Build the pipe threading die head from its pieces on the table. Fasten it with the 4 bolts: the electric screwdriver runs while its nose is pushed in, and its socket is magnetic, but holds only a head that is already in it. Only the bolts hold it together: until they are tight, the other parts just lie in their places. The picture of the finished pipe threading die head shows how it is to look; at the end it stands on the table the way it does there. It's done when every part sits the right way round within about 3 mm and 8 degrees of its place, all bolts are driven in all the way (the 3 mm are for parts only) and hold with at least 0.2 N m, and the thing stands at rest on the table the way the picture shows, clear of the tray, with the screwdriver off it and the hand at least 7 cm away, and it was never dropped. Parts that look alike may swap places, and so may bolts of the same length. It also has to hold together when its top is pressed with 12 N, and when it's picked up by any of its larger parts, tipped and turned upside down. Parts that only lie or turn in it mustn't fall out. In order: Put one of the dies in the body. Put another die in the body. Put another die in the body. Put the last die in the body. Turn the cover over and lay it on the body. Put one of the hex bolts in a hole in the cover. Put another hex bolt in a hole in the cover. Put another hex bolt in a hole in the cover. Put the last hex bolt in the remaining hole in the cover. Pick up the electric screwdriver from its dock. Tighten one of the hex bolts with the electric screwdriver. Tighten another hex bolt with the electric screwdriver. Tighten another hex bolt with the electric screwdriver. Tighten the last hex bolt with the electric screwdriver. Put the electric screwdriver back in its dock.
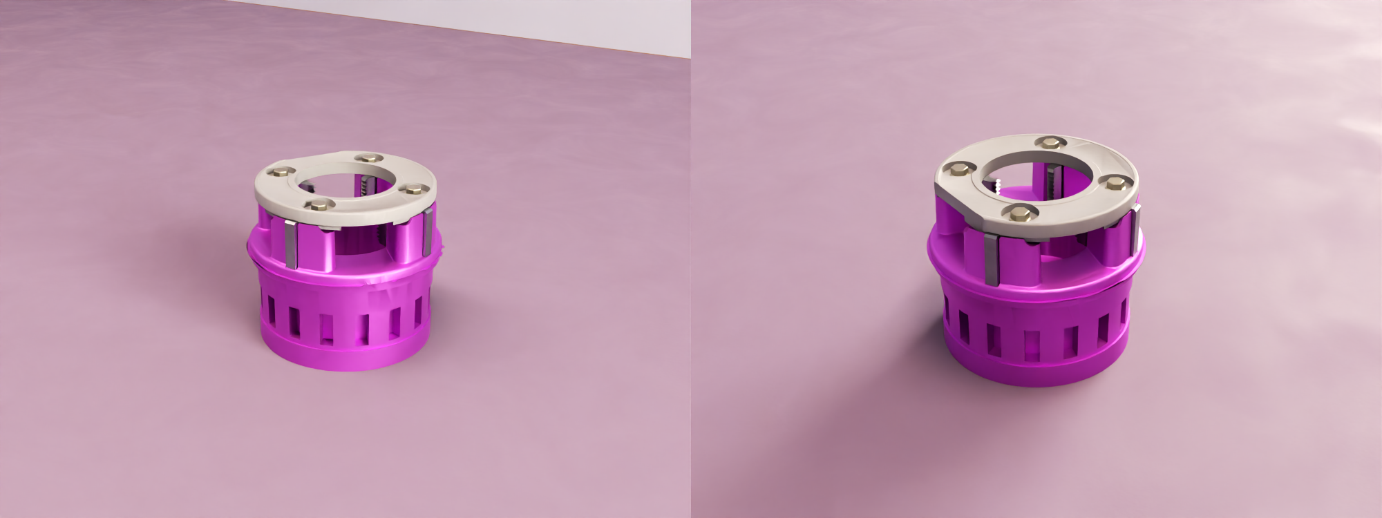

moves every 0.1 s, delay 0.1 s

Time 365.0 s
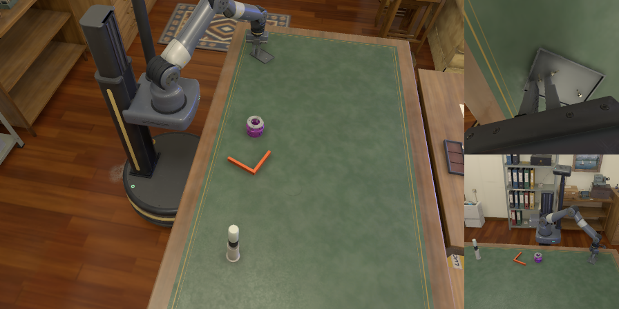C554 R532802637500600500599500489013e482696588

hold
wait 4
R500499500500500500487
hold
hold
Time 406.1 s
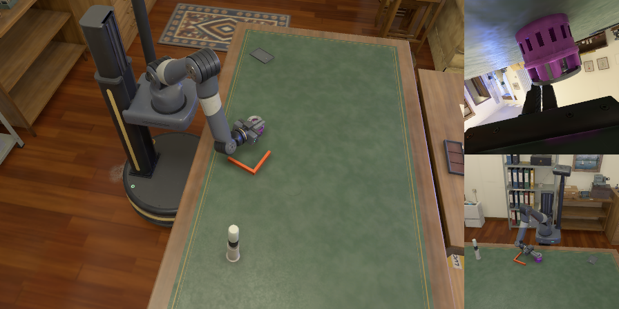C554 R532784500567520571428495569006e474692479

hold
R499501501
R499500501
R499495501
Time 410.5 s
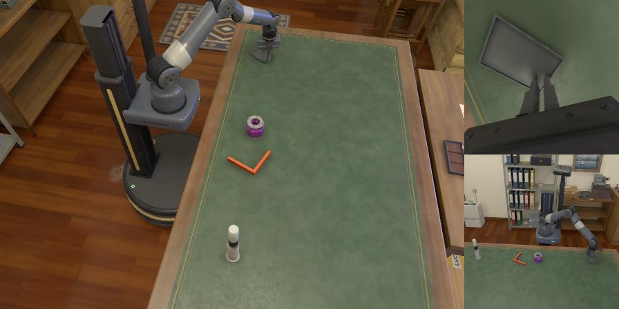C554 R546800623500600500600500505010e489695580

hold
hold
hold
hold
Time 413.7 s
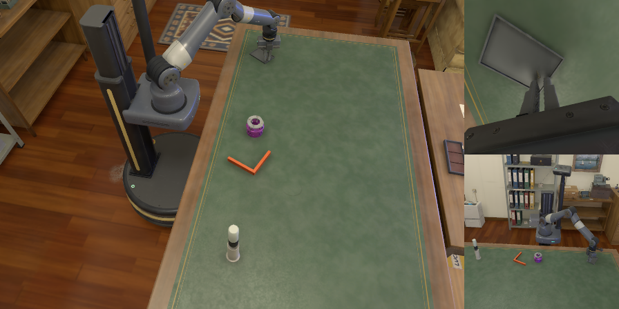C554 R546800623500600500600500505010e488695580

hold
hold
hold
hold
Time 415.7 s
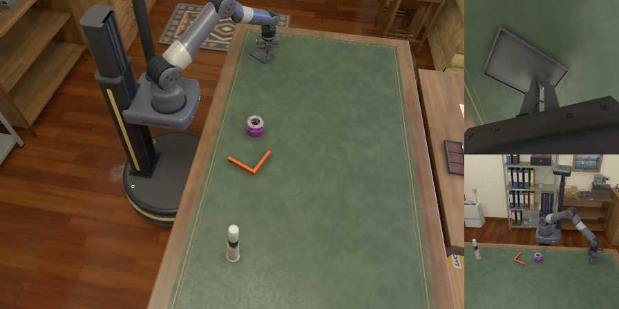C554 R545802627500600500600500505010e489698583

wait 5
R500499500500500500490
hold
R499499499
hold
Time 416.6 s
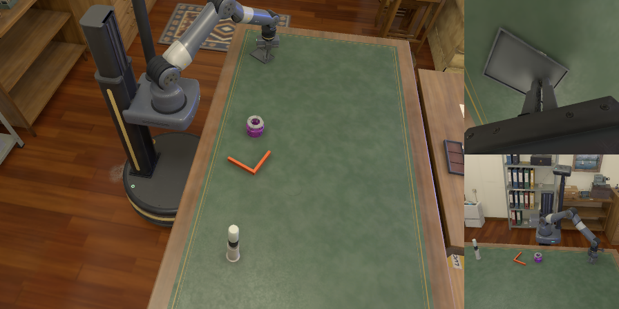C554 R545802627500600500600500505006e489698583

hold
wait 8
R499498502
R498497504
R497498505
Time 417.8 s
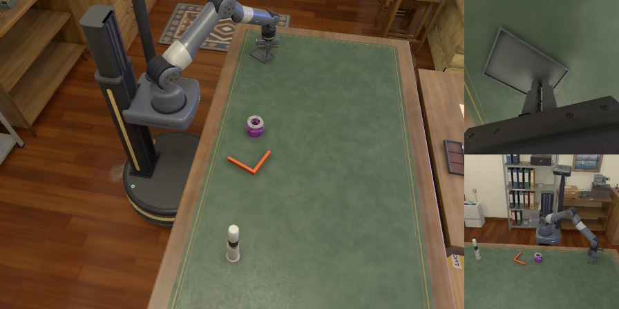C554 R545802627500600500600500505006e489698583

R497500506500500500515
R498501504500500500504
hold
hold
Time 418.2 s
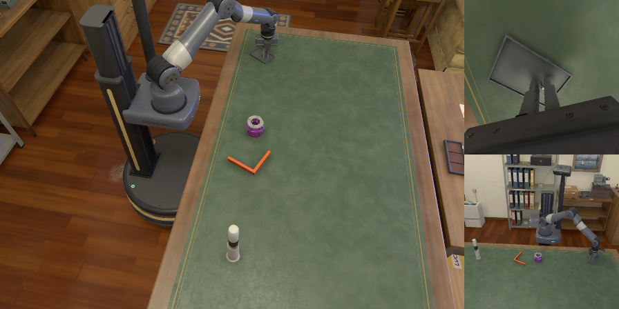C554 R544802630500600500600500505015e488699584

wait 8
R499499498
R499499496
R500499494
R500499493
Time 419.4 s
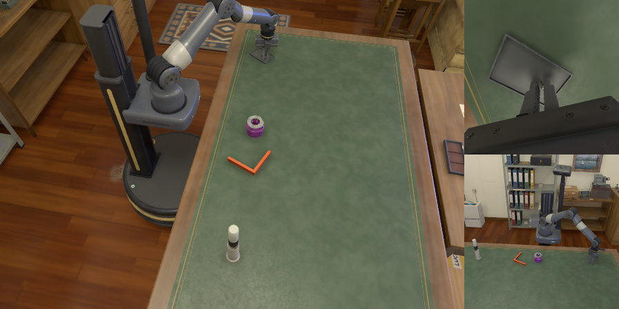C554 R544802629500600500600500505010e488699584

R500499494
R500499495
hold
hold
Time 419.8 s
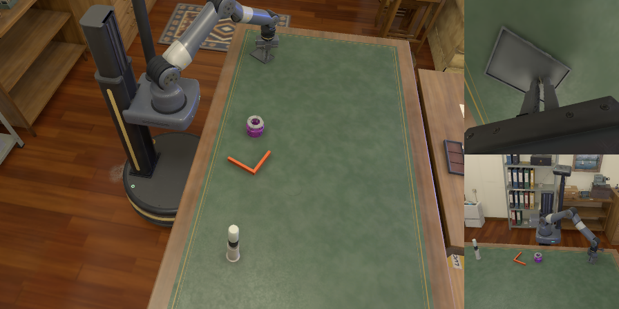C554 R545802627500600500600500505010e488698583

R499499499500500500490
hold
hold
hold
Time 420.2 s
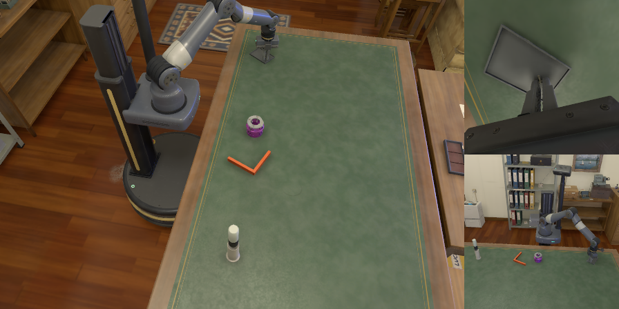C554 R545802627500600500600500505006e488697583

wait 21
R499495499
R499488499
R498482490496500499500
R497479475490499499500
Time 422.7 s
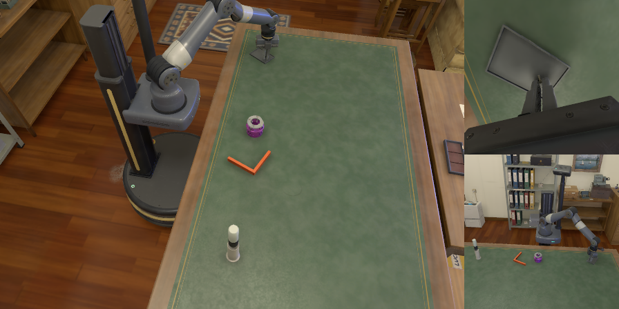C554 R544800626500600500600500505006e488696582

R495478461484499498500
R493481453479499498500
R491482449476499498500
R492482448475500497500
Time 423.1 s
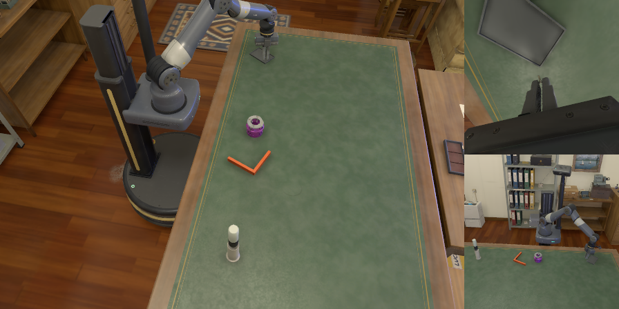C554 R542791611502598478600499506006e484690579

R493480446474500497500
R493480448474500497500
R493480448473500496500
R493480448472499496500
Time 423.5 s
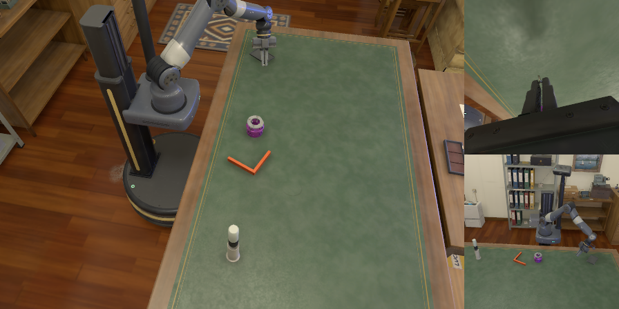C554 R539784589506583444600498507006e481686578

R492479448472499497500
R491478449471500497500
R491479451471500496500
R491481454473499497500
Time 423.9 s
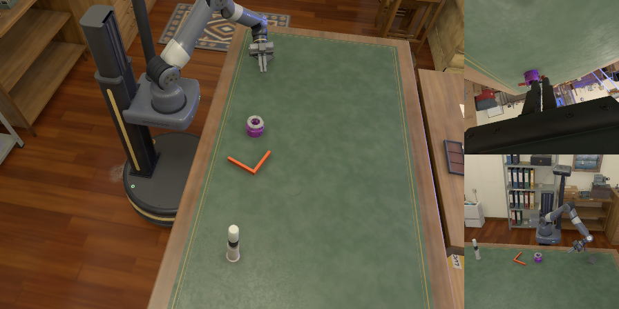C554 R536775567509553416600496509006e481686577

R493484462478499498500
R497489476485499499500
R499493487491500499500
hold
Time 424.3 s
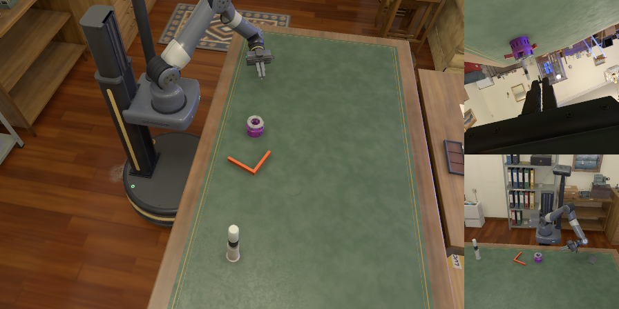C554 R533768551512524404599497511006e484688577

R499500498
R499500499
hold
hold
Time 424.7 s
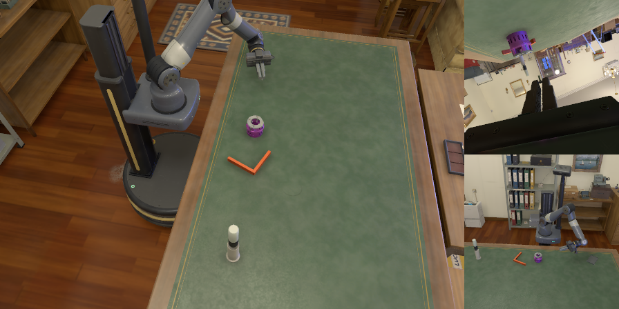C554 R533768550512521403599496511006e485688577

hold
B500496500
B500486500
B500472500
B500459500
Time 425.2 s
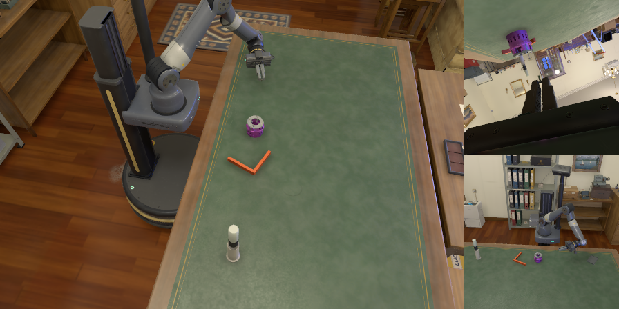C554 R533768546512520403599497511006e484688574

B500450500
B499443500
B499439499
B500440499
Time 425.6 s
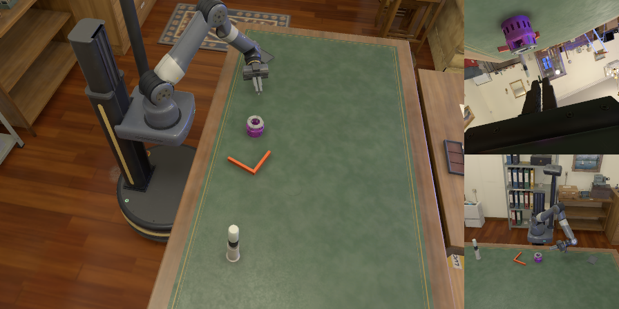C554 R528768523511521403599496511006e480688553

B500444500
B500450500
B499461500
B500474500
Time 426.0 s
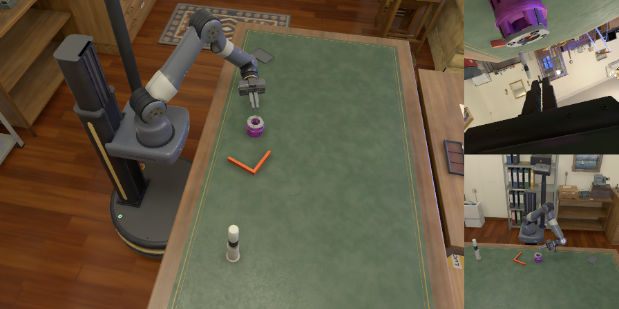C554 R523768500511521403599496511006e475688530

B500487500
hold
hold
hold
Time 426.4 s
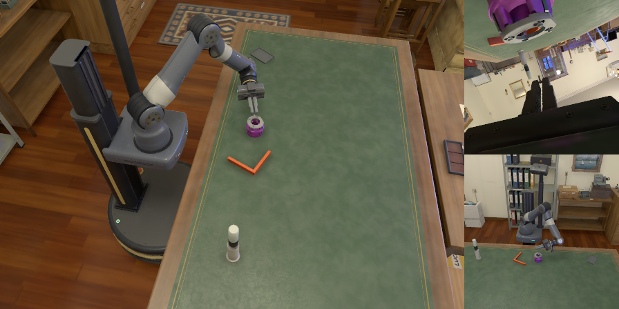C554 R522768496511521403599496511006e474688523

hold
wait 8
R499502499
R499507498
R498514496
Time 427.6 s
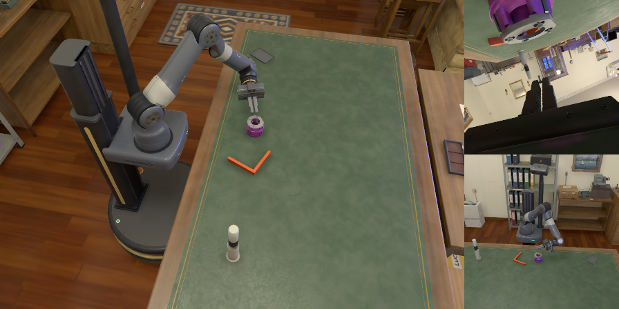C554 R522768496511521403599496511006e474688523

R497521495
R498521496
R499516498
R499509499
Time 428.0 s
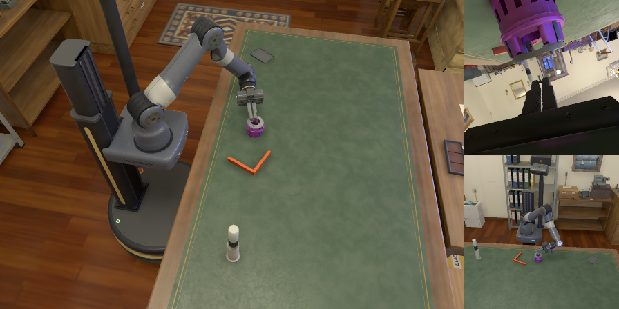C554 R522776494511520403599497511006e477693524

hold
hold
hold
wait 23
R501500499
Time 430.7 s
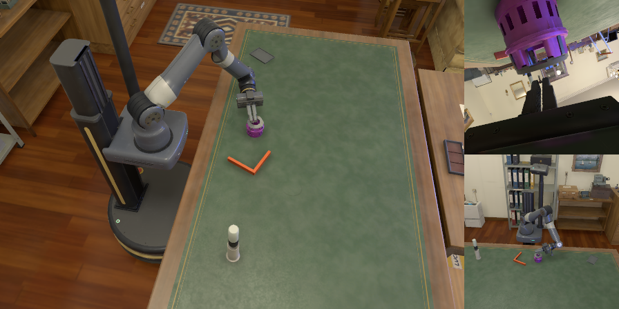C554 R522779494511521403599496511006e478695525

R502503499500500502500
R503505499
R502505499500499501500
R500505499
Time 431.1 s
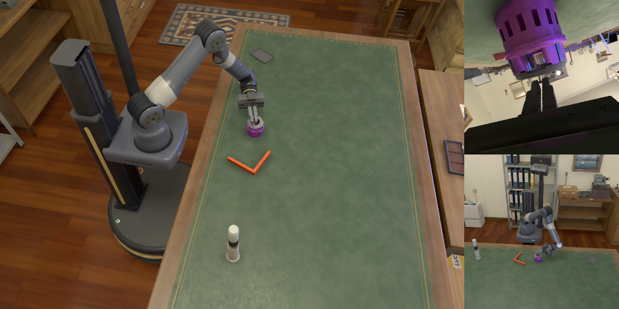C554 R523780494511521403599498511006e479696525

R499505499
R499505499
hold
hold
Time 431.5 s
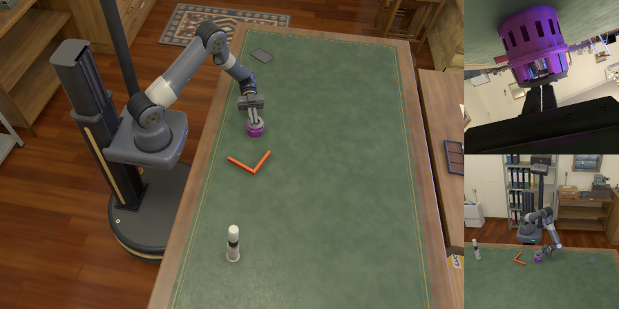C554 R523782494512521403599499512006e480697526

R500500500
hold
R499500500
R498500500
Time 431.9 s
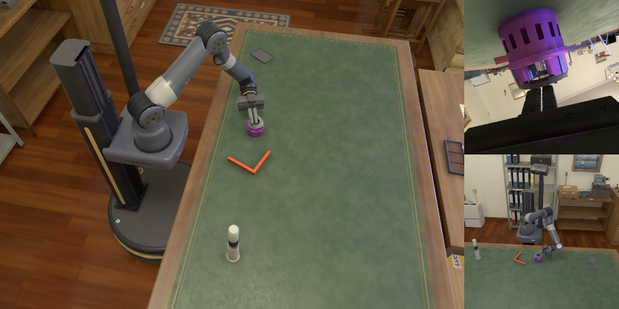C554 R523783494512521403599499512006e480698526

hold
R498500499
R499501498
hold
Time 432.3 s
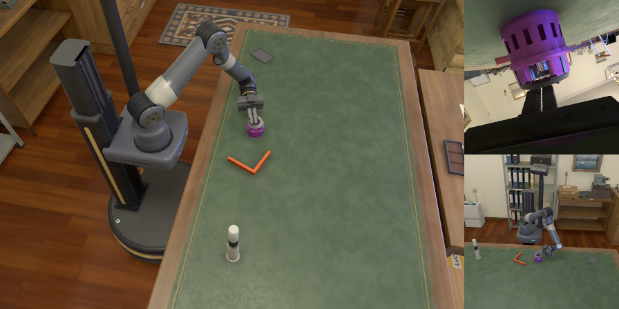C554 R522783494512521403599499512006e480698526

R501501498
hold
R501500499
R501500501
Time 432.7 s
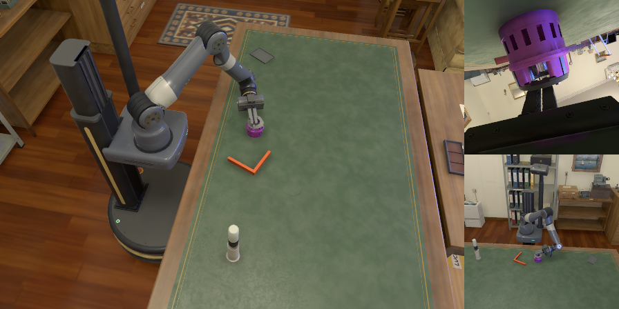C554 R523783494512520403599499512006e480698526

R499500501
hold
R497500499
hold
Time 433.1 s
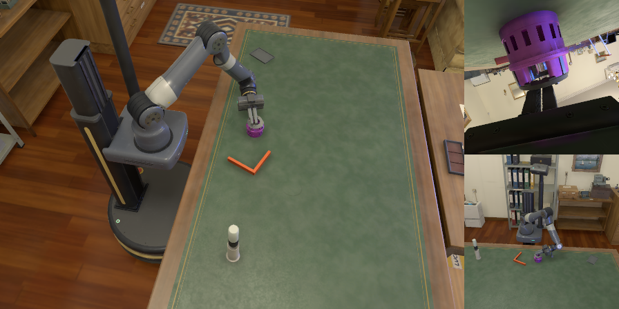C554 R523783494512520403599499512006e480698526

R499500497
hold
R500500498
R500501499
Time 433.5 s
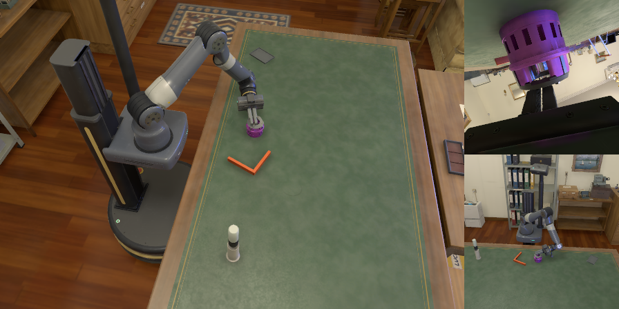C554 R523783494512521403599498512006e480698526

hold
hold
hold
hold
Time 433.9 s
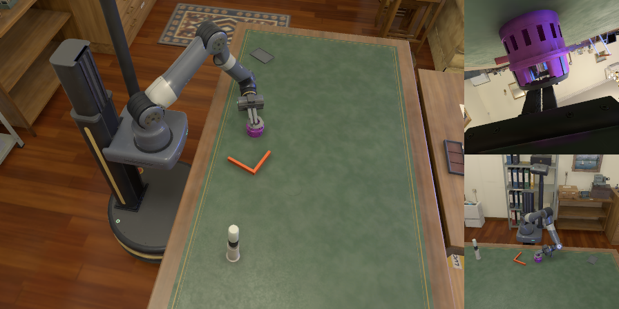C554 R523783494512520403599499512006e480698526

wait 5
R499500500
R499499500
hold
R499500498
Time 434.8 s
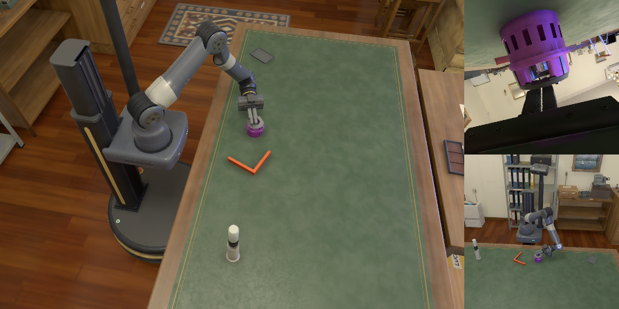C554 R523783494512521403599499512006e480698526

hold
R500500498
R501500498
R501500499
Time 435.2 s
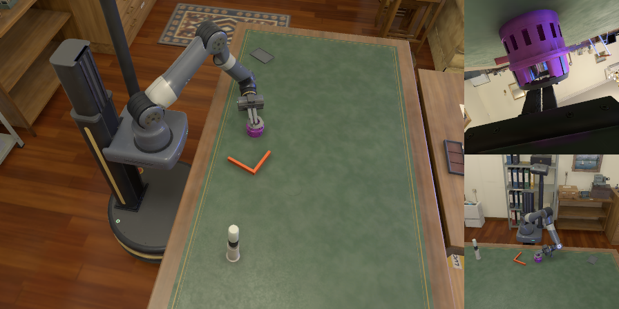C554 R523783494512521403599499512006e480698526

R500500501
R499500502
R498500501
R497501500
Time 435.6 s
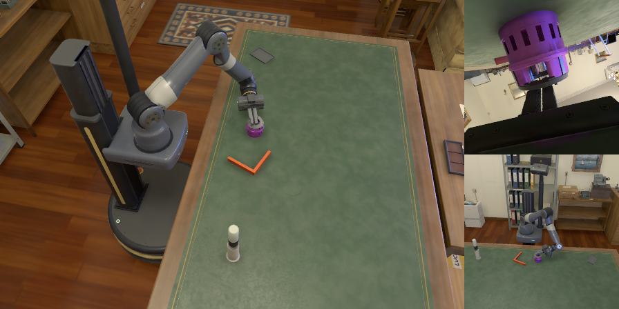C554 R523783494512520403599499512006e480698526

R497500498
R498500497
R500500497
R501500497
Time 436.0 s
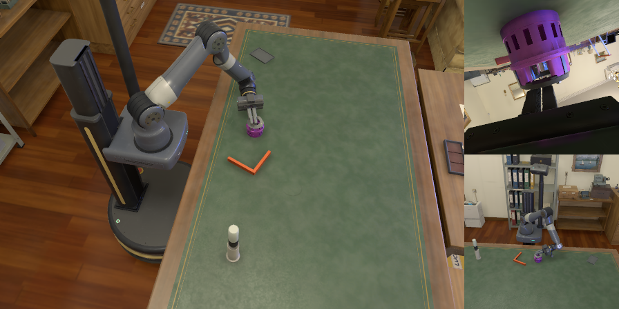C554 R523783494512521403599498512006e480698526

R502500498
R502500500
R500500501
R498501500
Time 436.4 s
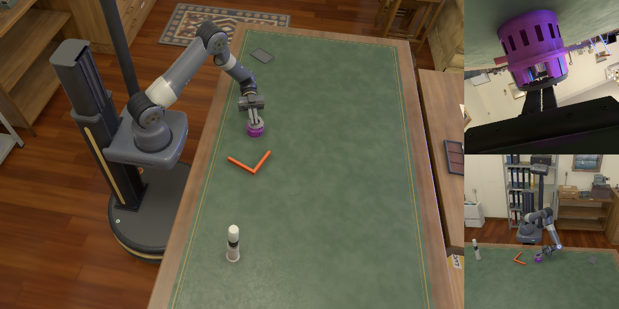C554 R523783494511520403599499511006e480698526

hold
R498500500
hold
hold
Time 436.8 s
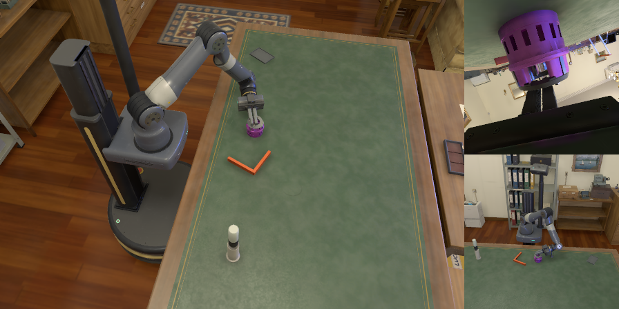C554 R523783494512520403599499512006e480698526

hold
hold
hold
hold
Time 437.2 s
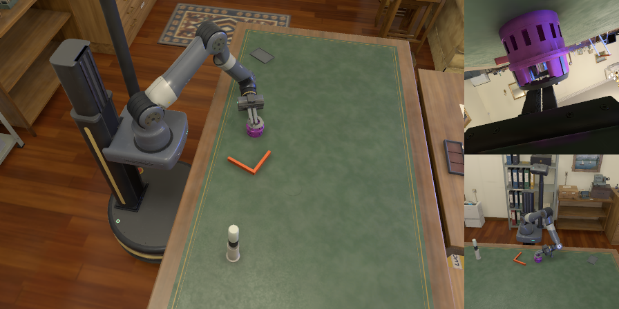C554 R523783494512520403599499512006e480698526

hold
R499500499
R499499498
R500500498
